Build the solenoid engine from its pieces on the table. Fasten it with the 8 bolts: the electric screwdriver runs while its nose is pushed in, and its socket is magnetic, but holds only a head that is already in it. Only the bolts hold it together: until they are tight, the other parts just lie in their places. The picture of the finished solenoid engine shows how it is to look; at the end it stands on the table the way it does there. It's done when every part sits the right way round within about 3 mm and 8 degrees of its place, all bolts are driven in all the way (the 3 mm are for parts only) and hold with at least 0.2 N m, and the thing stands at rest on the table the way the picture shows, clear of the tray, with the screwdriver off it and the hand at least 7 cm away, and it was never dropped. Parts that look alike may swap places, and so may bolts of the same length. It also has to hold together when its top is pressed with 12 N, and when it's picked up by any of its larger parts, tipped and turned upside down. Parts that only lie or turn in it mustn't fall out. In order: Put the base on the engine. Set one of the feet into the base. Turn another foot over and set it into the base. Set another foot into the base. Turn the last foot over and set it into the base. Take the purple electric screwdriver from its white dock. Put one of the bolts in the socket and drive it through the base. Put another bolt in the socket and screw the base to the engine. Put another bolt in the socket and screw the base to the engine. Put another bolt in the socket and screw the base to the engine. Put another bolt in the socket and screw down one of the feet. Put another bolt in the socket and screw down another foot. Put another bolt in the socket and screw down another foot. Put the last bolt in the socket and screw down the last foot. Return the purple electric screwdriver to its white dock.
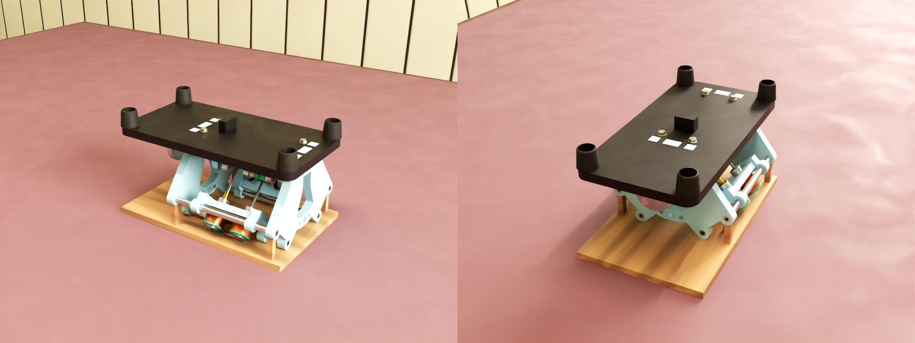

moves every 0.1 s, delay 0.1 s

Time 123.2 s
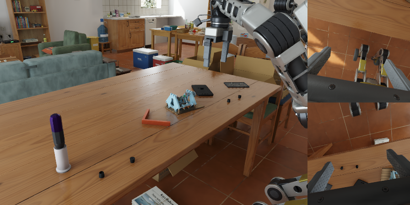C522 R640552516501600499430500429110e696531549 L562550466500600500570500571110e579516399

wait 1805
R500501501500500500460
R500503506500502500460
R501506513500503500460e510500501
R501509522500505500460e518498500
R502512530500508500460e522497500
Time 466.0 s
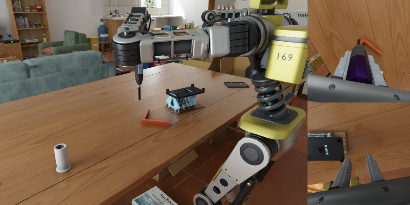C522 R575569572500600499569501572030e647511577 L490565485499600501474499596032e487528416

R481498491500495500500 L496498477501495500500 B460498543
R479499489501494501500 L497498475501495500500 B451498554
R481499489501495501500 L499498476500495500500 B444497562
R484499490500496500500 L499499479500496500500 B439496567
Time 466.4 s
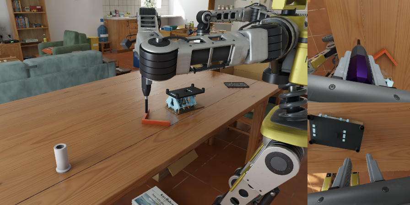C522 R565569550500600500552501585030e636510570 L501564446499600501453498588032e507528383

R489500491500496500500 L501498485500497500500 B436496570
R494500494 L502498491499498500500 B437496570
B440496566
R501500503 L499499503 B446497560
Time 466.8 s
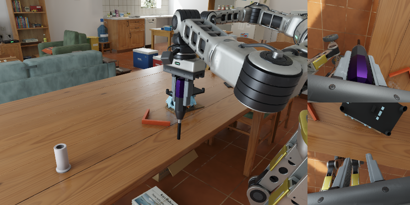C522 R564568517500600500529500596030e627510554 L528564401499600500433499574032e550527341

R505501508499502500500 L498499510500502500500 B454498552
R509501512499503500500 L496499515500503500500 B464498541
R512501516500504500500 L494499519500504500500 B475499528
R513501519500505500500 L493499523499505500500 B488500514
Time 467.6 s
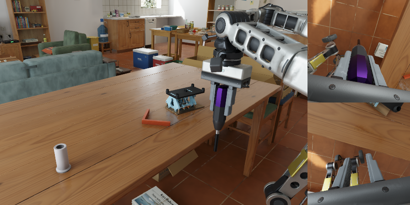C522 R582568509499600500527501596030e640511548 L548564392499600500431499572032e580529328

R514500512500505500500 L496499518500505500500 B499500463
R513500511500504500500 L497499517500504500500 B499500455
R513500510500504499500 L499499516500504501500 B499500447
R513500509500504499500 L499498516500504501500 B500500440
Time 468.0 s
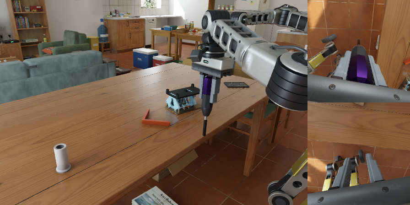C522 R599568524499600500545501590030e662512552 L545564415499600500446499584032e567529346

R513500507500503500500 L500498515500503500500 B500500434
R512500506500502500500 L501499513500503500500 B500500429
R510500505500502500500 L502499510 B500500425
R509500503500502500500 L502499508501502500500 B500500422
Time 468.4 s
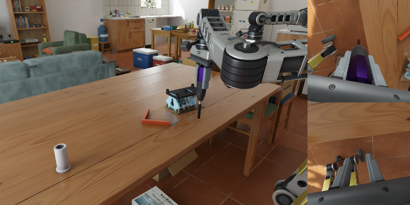C522 R627568537500600500566501575030e694513550 L547564446499600500469499595032e552529373

R507500502500502500500 L502499507 B500500421
R505500501 L502499505500501500500 B500500420
R503500500500501500500 L501498503 B500500420
B500500422
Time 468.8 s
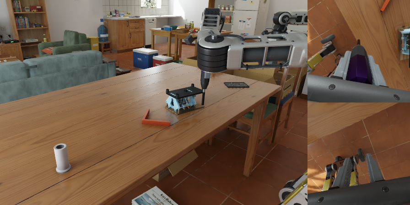C522 R659569544499600500583501555030e727514538 L557564477499600501495499600032e544529405

R499499500 L500499498 B500500425
R496499500500499500500 L498499496 B500500428
R494500500500498500500 L497499495500499500500 B500500433
R493500501500498500500 L495499494500498500500 B500500439
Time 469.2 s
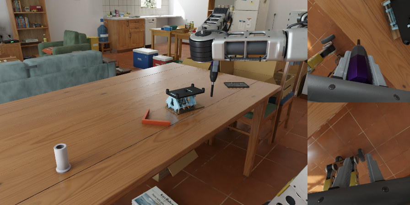C522 R686568542499600500593501536030e752514522 L572564500499600501517499598032e543529433

R491500502500498500500 L494499492500497500500 B500500446
R488500502500497500500 L492499491500497500500 B500500453
R487500502500497500500 L491499490500497500500 B500500461
R486500503500497500500 L490499490500497500500 B500500470
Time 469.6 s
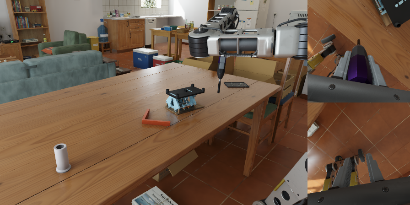C522 R700569539499600500597501524030e764513509 L582564511499600501529499596032e545529451

R484500504500496500500 L489499489500496500500 B500500479
R483500505500496500500 L487499488500496500500 B500500488
R483500505500496500500 L486499487500496500500 B502500499
R481499504500495500500 L486499486500495500500 B510500512
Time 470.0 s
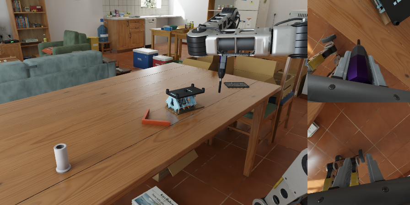C522 R700569539499600500597501524030e765512506 L581564510499600501529499596032e544529453

R478500505500495500500e481493512 L485499484500495500500 B523501526
R476501507500494499500 L483500483500494499500e491497476 B536501540
R475500507500494499500 L483500483499494499500 B546502552
R477500503500495500500 L487499483500495500500 B554503561
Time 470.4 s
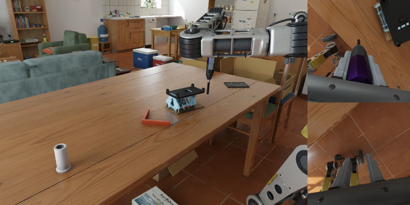C522 R675568554500600500591500541030e747510526 L564564505500600502511498599032e536529443

R482501501500495500500 L491500484500495500500 B559504567
R486500501500496500500 L493500487499496500500 B563504570
R490500500500498500500 L496499491499498500500 B563504571
R495500499 L499499495500499500500 B560504569
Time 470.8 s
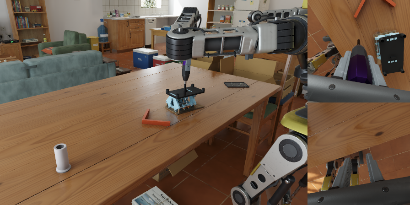C522 R631568577500600500577501564030e708509566 L537564500499600501484499599032e525527432

R500500499 L500499499 B555503564
R505499500501501501500 L501499504500501500500 B548503555
R511500502500502501500 L502498510500503500500 B539502544
R516499504500504500500 L503498515500504501500 B528501531
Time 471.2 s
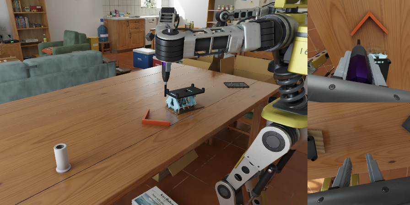C522 R595569590499600500564501577030e670509594 L516565497499600501467499594032e517527427

R521499505500505500500 L505498519500505501500 B515500518
R524499507500506500500 L506498522500506500500
R523499506500505500500 L506498521500505500500
R516500504500504501500 L504498516501504501500
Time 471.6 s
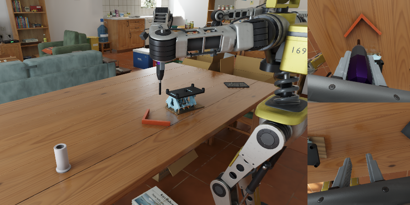C522 R594568595500600499567501575030e664510602 L513564504499600500470499595032e512528433

R508500503 L501499509
R503500501500501500500 L500499503
hold
hold
hold
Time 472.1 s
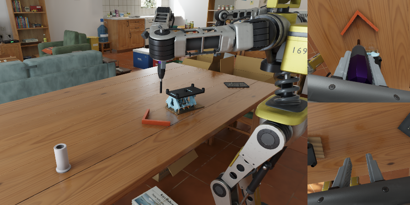C522 R598568595499600499569501572030e670511601 L514564508498600501473498596032e511529438

L500499500
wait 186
R502501501500499500479 L501497500
R506504504500498500500 L501494501
R513510510500497500500 L504490504e499491504
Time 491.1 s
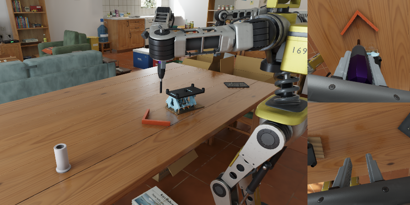C522 R598569595499600499568501573016e670511601 L514564508499600501472498596032e511529438

R521518516500494500500 L510488510e498485510
R528524521500491500500 L518489519e497483519
R532527524500490500500 L526491528
R534528527500489500500 L532493534e500485537
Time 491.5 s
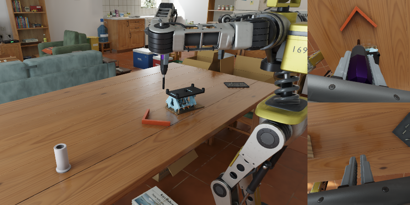C522 R606576602499600499562501579009e678514600 L518560512499600501473498596032e511523443

R534529527500489500500 L535496536
R535530527500489500500 L536497537e505490543
R535530528500489500500 L536498538
R534529528501489500500 L536497538500500500500
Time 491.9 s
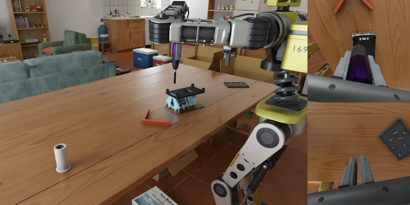C522 R621589613499600499548501588009e690519597 L533558528499600501473498596032e512519460

R534529527501489500500 L536496538
R534529527500489500500 L536495538
R535529527500489500500 L536496537
R534529527501489500500 L534498536
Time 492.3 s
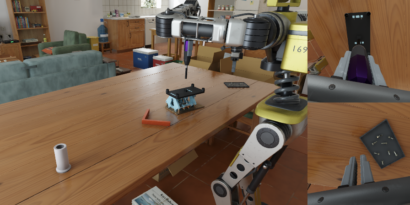C522 R636602626499600499533501594009e696522594 L549557544499600501472499596032e518517481

R533528526501489500500 L531499533
R530527524500490500500 L526501527
R525526520500492500500 L518502519
R518524515501494500500 L510504510500500500500
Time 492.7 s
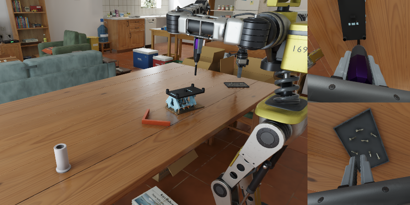C522 R651614637499600499517501598009e697525594 L563557559499600501473499596032e529515496

R510521508 L504505503
R505516504500499500500 L501505500
R502510501500499500500 L500503500
R500505500
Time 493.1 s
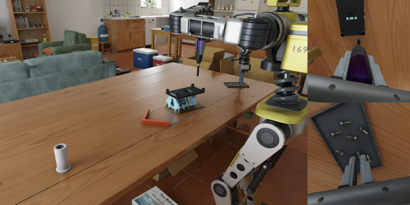C522 R656623641499600499512501599009e694528595 L565560561499600501473499596032e531516499

R500502500
hold
hold
hold
hold
R500500500
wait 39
R500501500
R501503499
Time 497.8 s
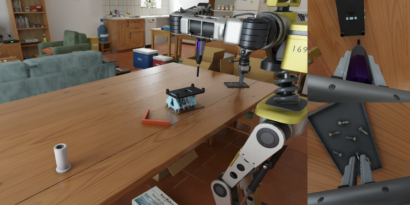C522 R656625641499600499511501599009e693528595 L565560561499600501473499596032e531517499

R501506499
R500507500500501500500
R500505500
hold
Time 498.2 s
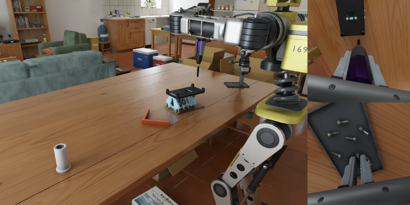C522 R657627641499600499512501599009e692529596 L565560561499600501473499596032e531517499

hold
R501502500500500500491
hold
hold
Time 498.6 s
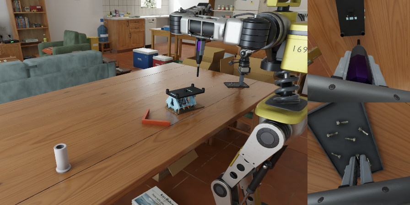C522 R657627642499600500512500599002e692529596 L565560561499600501473499596032e531516499

R500502499
hold
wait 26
R500499499
R500496499
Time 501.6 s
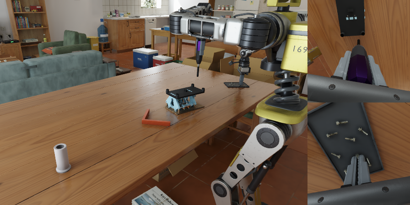C522 R657627641499600500512500599002e692529596 L565560561499600501473499596032e531517499

R497490497499499502500
R492486493498497503500
R485485487495495505500
R478487480493493508500
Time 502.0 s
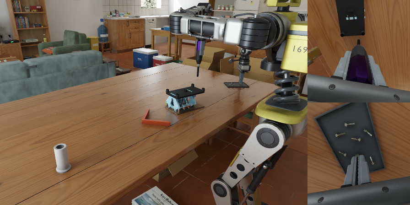C522 R654623639496600497509503600002e694528595 L565560561499600501473499596032e531517499

R471490475491492510500
R468492472490491511500
R467492470490490512500
R467492469490490513500
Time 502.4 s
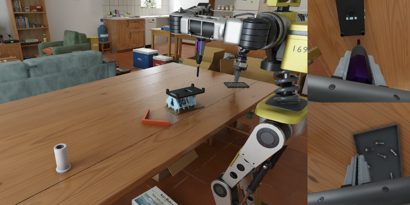C522 R641618628483597483495517598002e695527594 L565560561499600501473499596032e531516499

R466491470490491513500
R466491471491491513500
R467491471492491514500
R467491471492491515500e491503504
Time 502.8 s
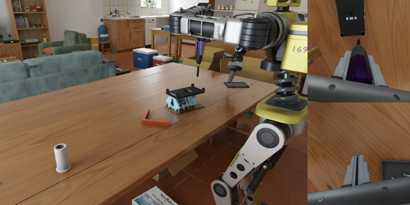C522 R626615615468588466476527593002e694529595 L565560561499600501473499596032e531516499

R466491471492491515500
R466490472492492515500
R467490471493492515500
R467490471493493516500
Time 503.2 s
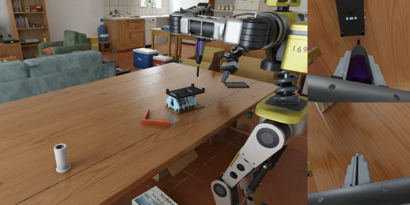C522 R612610603455575451458530586002e690531596 L565560561499600501473499596032e531516499

R467489471493493516500
R468489473494494516500
R468489473494494517500
R468489472494494517500
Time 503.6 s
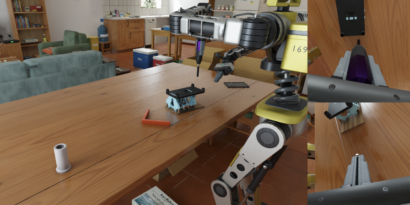C522 R597606590444557440443526578002e685536597 L565560561499600501473499596032e531516499

R468489472495495517500
R468489472495496517500e484515499
R468489472495497517500
R469489473495497517500
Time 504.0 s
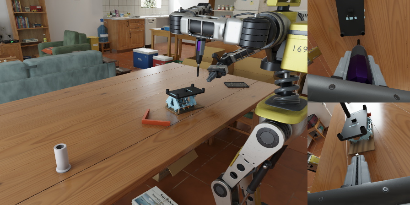C522 R583601578437536432432515571002e678543597 L565560561499600501473499596032e531516499

R470491474495497517500
R471492475496498515500
R476494478497499511500
R481497482498499507500
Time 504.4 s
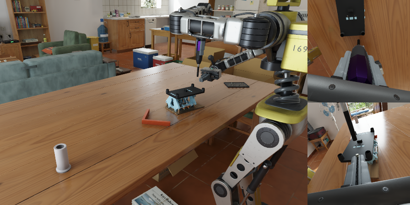C522 R570597567433516427427503568002e670553594 L565560561499600501473499596032e531516499

R487499487
R492500492500500501500
R496500496
R499500498
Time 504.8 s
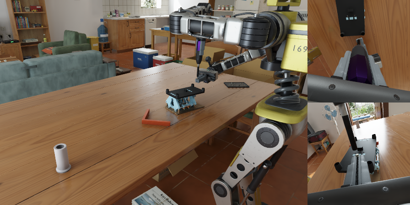C522 R565597562433512427426500568002e666557593 L565560561499600501473499596032e531516499

R500500498
hold
hold
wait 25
L500501499
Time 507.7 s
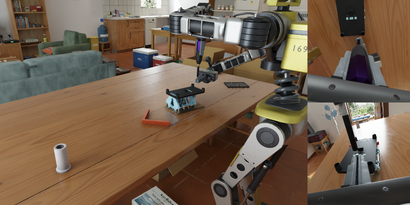C522 R565597561433513427426500568002e666557593 L565560561499600501473499596032e531516499

L499504499
L499506499
L500506499
L500505500
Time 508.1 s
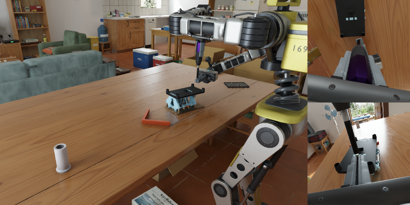C522 R565597561433513427426500568002e666557593 L565562561499600501473499596032e531517499

L500506500
L500507500
L500508500
L500507500
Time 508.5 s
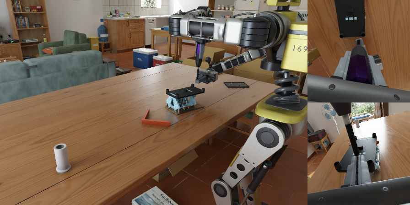C522 R565598561433513427426500568002e666557593 L565564561499600501473499596032e531518499

L500503500
L500499500
L500497500
R500498500 L500497500
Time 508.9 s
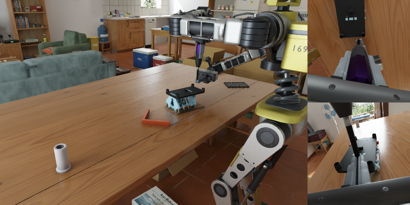C522 R565597561433513427426500568001e666557593 L565564561499600501473499596032e531519499

hold
hold
hold
hold
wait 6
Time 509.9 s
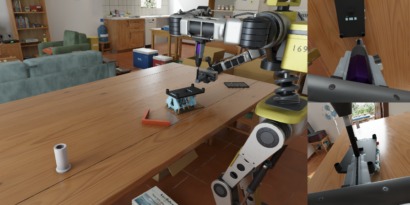C522 R565597561433513427426500568001e666557593 L565564561499600501473499596032e531518499

hold
hold
hold
hold
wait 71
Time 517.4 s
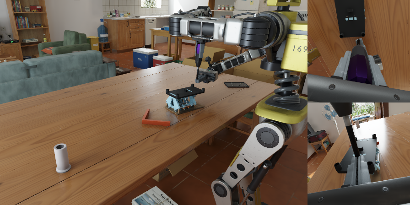C522 R565597561433513427426500568001e666557593 L565564561499600501473499596032e531518499

hold
hold
hold
hold
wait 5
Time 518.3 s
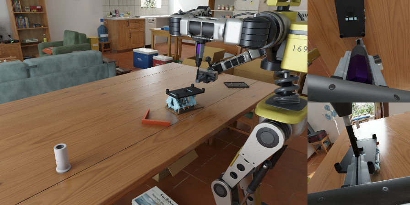C522 R565597561433513427426500568001e666557593 L565564561499600501473499596032e531518499

hold
hold
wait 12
R500500500500500500515
R500500500500500500508
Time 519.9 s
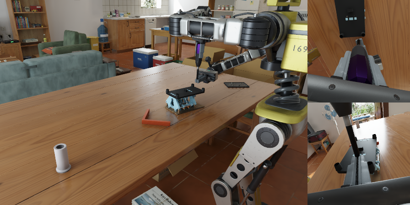C522 R565597561433513427426500568002e666557593 L565564561499600501473499596032e531518499

hold
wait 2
R501500501
R503499503e501496503 L500499499
R507498507 L499499498
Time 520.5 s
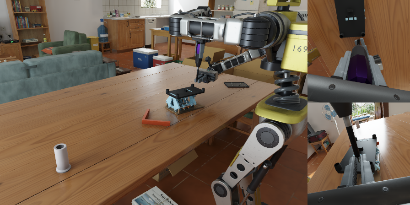C522 R565597562433513427426500567010e666557593 L565564561499600501473499596032e531518499

R512497513502500499500 L497499494
R518500519505500497500 L492498487
R523503525509499496500 L487499479
R526507528512498494500 L481500470
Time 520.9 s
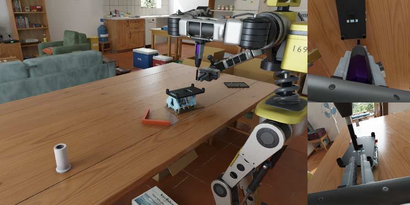C522 R570596567433517427426499568010e669553595 L563564558498600501473499596032e528519496

R528510530515498492500 L480502467
R529511533517498491500 L483505471
R530512534517498491500 L488508479
R530512534517498491500e511480504 L493510489
